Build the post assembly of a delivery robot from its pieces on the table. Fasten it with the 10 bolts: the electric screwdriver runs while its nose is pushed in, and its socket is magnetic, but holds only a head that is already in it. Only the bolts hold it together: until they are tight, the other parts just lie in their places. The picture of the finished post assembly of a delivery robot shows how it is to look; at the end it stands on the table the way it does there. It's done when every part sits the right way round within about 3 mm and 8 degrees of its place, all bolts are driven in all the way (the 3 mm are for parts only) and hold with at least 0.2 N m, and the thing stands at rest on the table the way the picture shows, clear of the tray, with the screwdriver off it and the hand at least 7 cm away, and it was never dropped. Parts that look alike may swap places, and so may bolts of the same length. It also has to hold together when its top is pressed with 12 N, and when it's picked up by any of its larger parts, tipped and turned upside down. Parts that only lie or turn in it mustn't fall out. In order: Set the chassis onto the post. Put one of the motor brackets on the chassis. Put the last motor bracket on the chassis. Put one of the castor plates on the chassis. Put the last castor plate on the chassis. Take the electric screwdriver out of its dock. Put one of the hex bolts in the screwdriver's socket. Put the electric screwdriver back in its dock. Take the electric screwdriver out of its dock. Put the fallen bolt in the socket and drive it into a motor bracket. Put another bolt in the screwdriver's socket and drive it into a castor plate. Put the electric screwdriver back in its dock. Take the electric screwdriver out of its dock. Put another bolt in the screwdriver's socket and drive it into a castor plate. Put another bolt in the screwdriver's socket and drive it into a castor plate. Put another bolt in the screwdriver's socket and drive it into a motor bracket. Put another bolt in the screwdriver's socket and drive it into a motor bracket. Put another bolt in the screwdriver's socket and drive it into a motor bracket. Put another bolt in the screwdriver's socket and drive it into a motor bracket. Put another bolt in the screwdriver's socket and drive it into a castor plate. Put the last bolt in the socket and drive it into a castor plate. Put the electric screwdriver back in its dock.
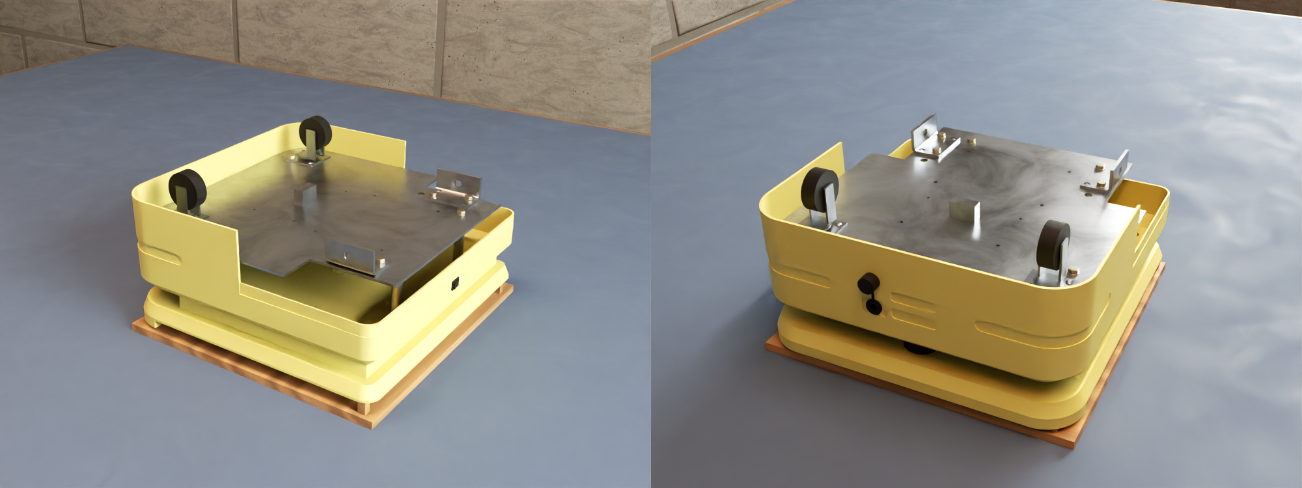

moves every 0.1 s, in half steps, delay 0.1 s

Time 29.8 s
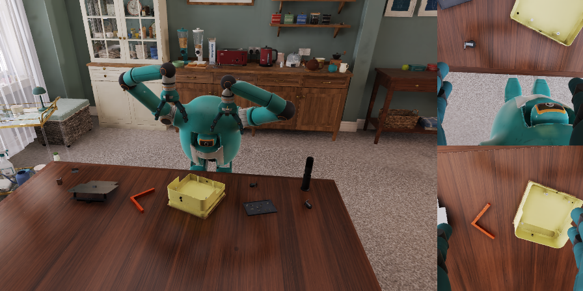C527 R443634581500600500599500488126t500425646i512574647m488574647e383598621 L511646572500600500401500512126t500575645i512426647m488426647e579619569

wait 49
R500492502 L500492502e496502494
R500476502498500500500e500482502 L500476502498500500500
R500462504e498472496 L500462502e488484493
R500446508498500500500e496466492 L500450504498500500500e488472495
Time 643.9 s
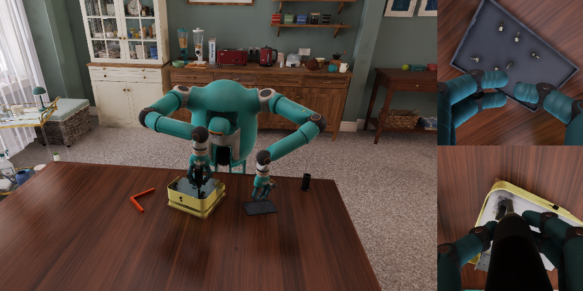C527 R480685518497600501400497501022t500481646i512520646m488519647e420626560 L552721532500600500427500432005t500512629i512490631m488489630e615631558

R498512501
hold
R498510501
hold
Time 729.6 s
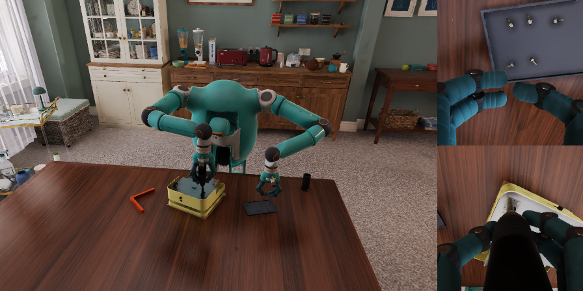C527 R484679516497600500400497501021t500480646i512521646m488518647e424624558 L563720538500600500400500498005t500511629i512489630m488489630e627642571

R501470502
R500484500
hold
hold
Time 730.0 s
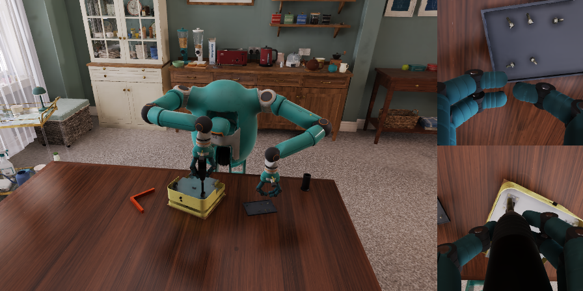C527 R484674516497600500400497501021t500480646i512521646m488518647e424620559 L563720539500600500400500498005t500511629i512489630m488489630e627642571

Rm500478491
hold
hold
hold
Rm500478490
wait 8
L500502500
L498506501504498495500
L498514501510496488500
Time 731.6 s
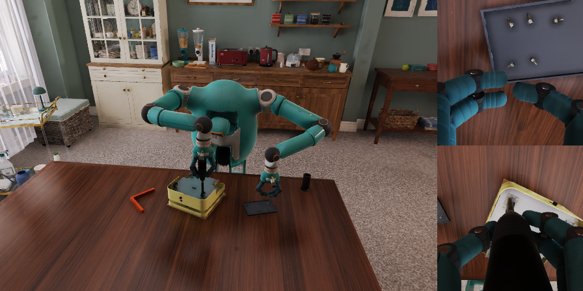C527 R484674516497600500400497501021t500480646i512521646m488518647e424620559 L563721539500600501400500498005t500511629i512489630m488489630e627642571

R500498500 L499522498517494480500
L499530498519492477500e450518460
L500530500514494484500
L501526502
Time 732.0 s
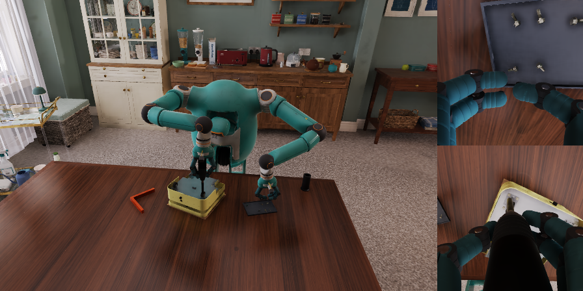C527 R484674516497600500400497501021t500480646i512521646m488518647e424620559 L563726539514598513401515494005t500511629i512489630m488489630e619646565

L501522502
L500516500
L500510500
L500506500
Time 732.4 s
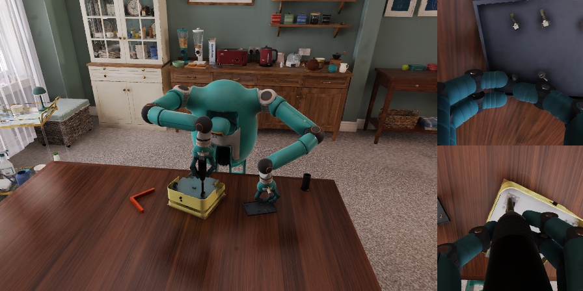C527 R484674516497600500400497501021t500480646i512521646m488518647e424620559 L563730539515598514401516494005t500511629i512489630m488489630e617649564

hold
hold
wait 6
L501502502
hold
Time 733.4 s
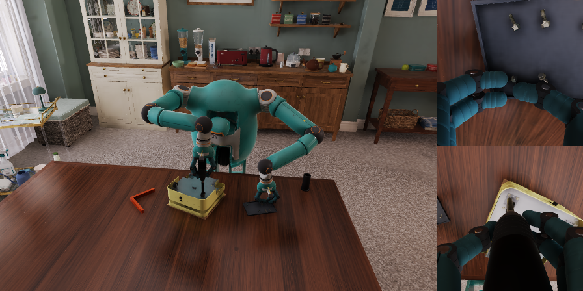C527 R484674516497600500400497501021t500480646i512521646m488518647e424620559 L563730539515598514401516494005t500511629i512489630m488489630e617649564

L500500500
hold
L500500500
hold
L501502502t500497500i500502500m500502500
Lt500495500i500505500m500505500
L500502500
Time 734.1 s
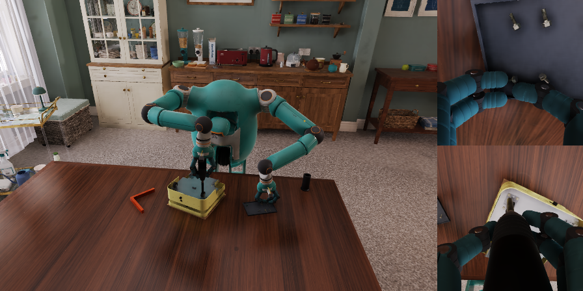C527 R484674516497600500400497501021t500480646i512521646m488518647e424620559 L563731539515598514401516494002t500510629i512490630m488490630e617649564

Lt500496500i500505500m500505500
Rt500531484 Lt500500499i500501500m500501500
Lt500498499i500501499m500502499
Li500501499
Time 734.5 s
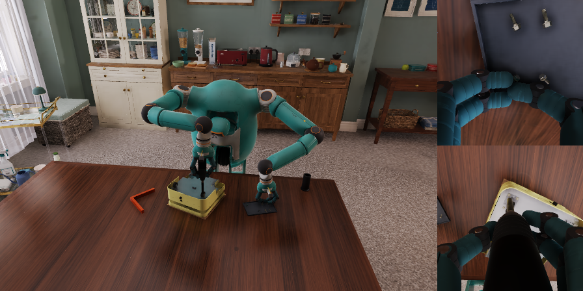C527 R484674516497600500400497501021t500480646i512521646m488518647e424620559 L563731539515598514401516494000t500506629i512495630m488495630e617649564

hold
hold
L500502500
hold
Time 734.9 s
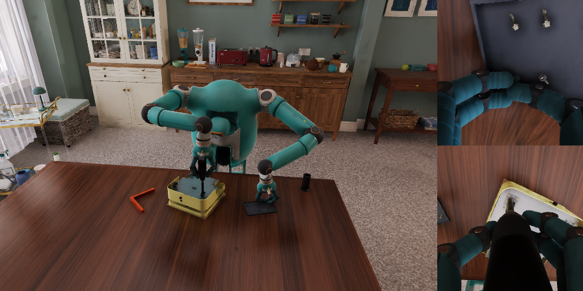C527 R484674516497600500400497501021t500480646i512521646m488518647e424620559 L563731539515598514401516494000t500505629i512495630m488495630e617649564

hold
hold
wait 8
Le503520510
L500500500t500498499i500502500
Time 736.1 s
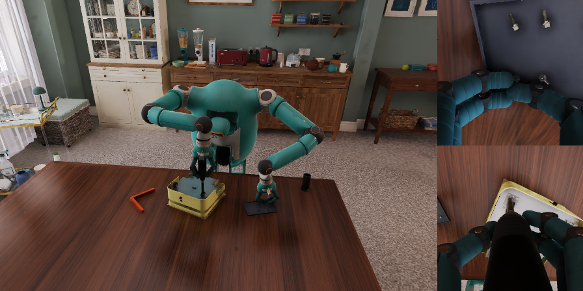C527 R484674516497600500400497501021t500480646i512521646m488518647e424620559 L563731539515598514401516494000t500505629i512495629m488495630e617649564

L499496503
L499492503
L500486500m500502499
L501478497
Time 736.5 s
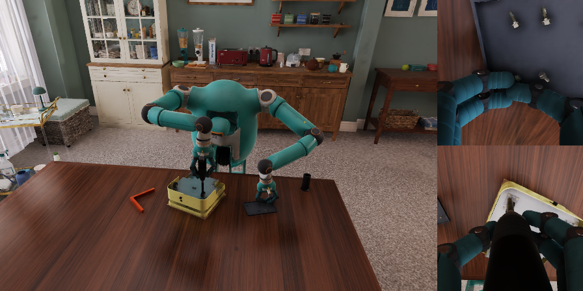C527 R484674516497600500400497501021t500480646i512521646m488518647e424620559 L563730539515598514401516494000t500505629i512495630m488495630e617651565

L502470499
L500470500
L500478500
L500488500
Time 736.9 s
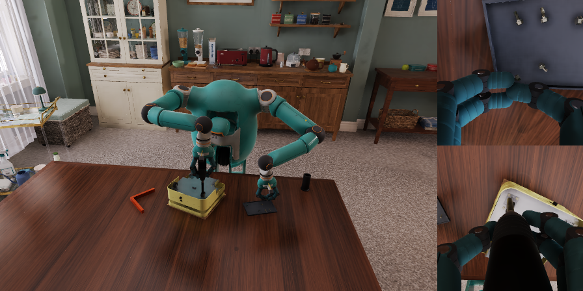C527 R484674516497600500400497501021t500480646i512521646m488518647e424620559 L563724539515598514401516494000t500505629i512496630m488496630e618648565

L500494500
hold
hold
hold
